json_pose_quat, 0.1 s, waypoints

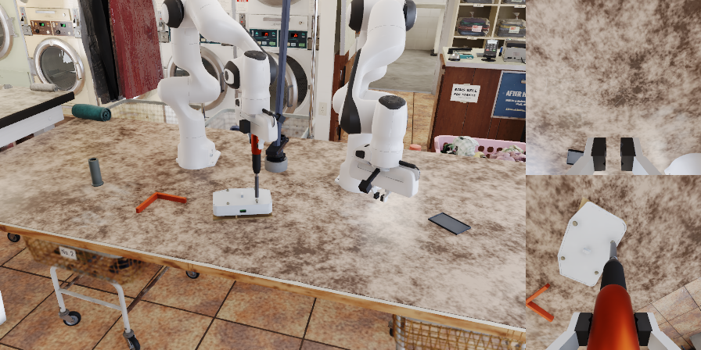R 412 50 282, 0 0 -100, 64 77 0, 34. L 509 458 202, 0 0 -100, -43 -90 0, 12. Camera 1658 477 808, -85 -28 -44, -31 95 0
{"right": {"position": [0.412, 0.050, 0.282], "rotation": [0.002, 0.338, 0.941, -0.001], "gripper": 0.034}, "left": {"position": [0.509, 0.458, 0.202], "rotation": [0.000, -0.976, 0.220, 0.001], "gripper": 0.012}}

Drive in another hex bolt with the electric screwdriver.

{"right": {"position": [0.411, 0.050, 0.276], "rotation": [0.004, 0.339, 0.941, -0.002], "gripper": 0.001}, "left": {"rotation": [-0.003, -0.975, 0.220, 0.000], "gripper": 0.011}}
